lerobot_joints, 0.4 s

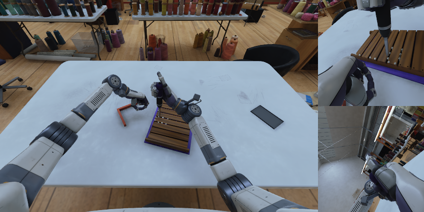R joints 19 7 -22 86 120 -40 -6, 556 50 258, -19 95 27, 97 13 21, 0, tips 67 96 78, 21 37 77, 5 36 75, -11 34 72, -29 45 71. L joints 50 22 -46 59 84 -73 -38, 606 96 55, -31 -17 -94, -49 87 0, 0, tips 18 -41 106, 20 -52 107, 7 -45 62, -10 -43 56, -22 -42 51. Torso joints 700. Base. Head 0 49. Camera 128 0 648, 65 0 -76, 0 -100 0
{"right_j1.pos": 18.9, "right_j2.pos": 6.8, "right_j3.pos": -22.1, "right_j4.pos": 86.4, "right_j5.pos": 120.4, "right_j6.pos": -40.0, "right_j7.pos": -6.2, "right_grip.pos": 0, "right_thumb_x.pos": 66.9, "right_thumb_y.pos": 95.7, "right_thumb_z.pos": 77.6, "right_index_x.pos": 21.1, "right_index_y.pos": 36.6, "right_index_z.pos": 77.4, "right_middle_x.pos": 5.0, "right_middle_y.pos": 36.3, "right_middle_z.pos": 75.4, "right_ring_x.pos": -11.4, "right_ring_y.pos": 34.4, "right_ring_z.pos": 71.6, "right_little_x.pos": -29.0, "right_little_y.pos": 44.6, "right_little_z.pos": 70.6, "left_j1.pos": 49.9, "left_j2.pos": 21.6, "left_j3.pos": -45.8, "left_j4.pos": 59.0, "left_j5.pos": 83.9, "left_j6.pos": -72.8, "left_j7.pos": -37.5, "left_grip.pos": 0, "left_thumb_x.pos": 18.0, "left_thumb_y.pos": -41.4, "left_thumb_z.pos": 105.6, "left_index_x.pos": 19.6, "left_index_y.pos": -52.5, "left_index_z.pos": 107.4, "left_middle_x.pos": 6.8, "left_middle_y.pos": -45.1, "left_middle_z.pos": 62.5, "left_ring_x.pos": -9.8, "left_ring_y.pos": -43.4, "left_ring_z.pos": 55.7, "left_little_x.pos": -21.7, "left_little_y.pos": -41.6, "left_little_z.pos": 50.7, "t1.pos": 699.8, "forward.pos": 0.0, "left.pos": 0.0, "turn_left.pos": 0.0, "pan.pos": 0.1, "tilt.pos": 49.4}

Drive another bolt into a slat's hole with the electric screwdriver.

{"right_j1.pos": 16.1, "right_j2.pos": 6.8, "right_j3.pos": -24.7, "right_j4.pos": 92.3, "right_j5.pos": 117.6, "right_j6.pos": -35.9, "right_j7.pos": -3.9, "right_grip.pos": 0, "right_thumb_x.pos": 64.2, "right_thumb_y.pos": 95.7, "right_thumb_z.pos": 79.7, "right_index_x.pos": 21.1, "right_index_y.pos": 36.5, "right_index_z.pos": 72.5, "right_middle_x.pos": 5.1, "right_middle_y.pos": 38.2, "right_middle_z.pos": 68.3, "right_ring_x.pos": -11.6, "right_ring_y.pos": 36.4, "right_ring_z.pos": 64.6, "right_little_x.pos": -29.0, "right_little_y.pos": 44.5, "right_little_z.pos": 69.4, "left_j1.pos": 49.9, "left_j2.pos": 21.6, "left_j3.pos": -45.8, "left_j4.pos": 59.1, "left_j5.pos": 83.9, "left_j6.pos": -72.8, "left_j7.pos": -37.5, "left_grip.pos": 0, "left_thumb_x.pos": 18.8, "left_thumb_y.pos": -46.3, "left_thumb_z.pos": 103.1, "left_index_x.pos": 20.1, "left_index_y.pos": -47.8, "left_index_z.pos": 105.0, "left_middle_x.pos": 6.8, "left_middle_y.pos": -45.1, "left_middle_z.pos": 62.4, "left_ring_x.pos": -9.9, "left_ring_y.pos": -43.0, "left_ring_z.pos": 55.7, "left_little_x.pos": -21.3, "left_little_y.pos": -41.3, "left_little_z.pos": 51.1, "t1.pos": 700.1, "forward.pos": 0.0, "left.pos": 0.2, "turn_left.pos": 0.0, "pan.pos": 0.2, "tilt.pos": 49.4}
